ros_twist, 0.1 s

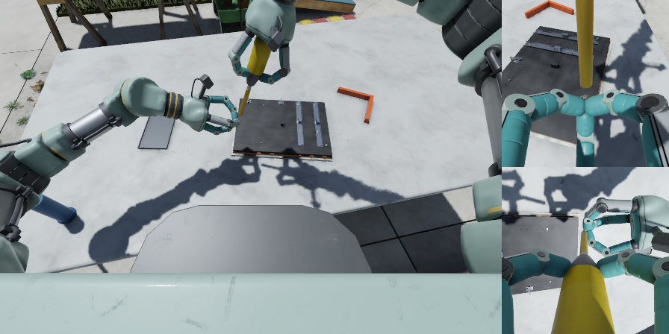R 516 -2 1036, -8 30 -95, 51 83 22, 28, tips 0 -24 131, 18 10 132, -19 10 132. L 504 38 904, 15 -87 -47, -80 -39 46, 0, tips 0 7 133, 7 -4 133, -7 -4 133. Base. Head 0 59. Camera 95 1 1343, 52 0 -86, 0 -100 0

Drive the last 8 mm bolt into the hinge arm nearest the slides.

right_twist: {linear: {x: 0.000, y: 0.000, z: 0.000}, angular: {x: 0.00, y: 0.00, z: 0.00}}
right_gripper: {position: 0.013}
right_thumb: {thumb_x: 0.000, thumb_y: 0.000, thumb_z: 0.000}
right_index: {index_x: 0.000, index_y: 0.000, index_z: 0.000}
right_middle: {middle_x: 0.000, middle_y: 0.000, middle_z: 0.000}
left_twist: {linear: {x: 0.009, y: 0.003, z: -0.010}, angular: {x: 0.00, y: 0.00, z: 0.00}}
left_gripper: {position: 0.000}
left_thumb: {thumb_x: 0.000, thumb_y: 0.000, thumb_z: 0.000}
left_index: {index_x: 0.000, index_y: 0.000, index_z: 0.000}
left_middle: {middle_x: -0.010, middle_y: 0.000, middle_z: 0.000}
cmd_vel: {linear: {x: 0.000, y: 0.000}, angular: {z: 0.00}}
head: {pan: 0.00, tilt: 0.00}
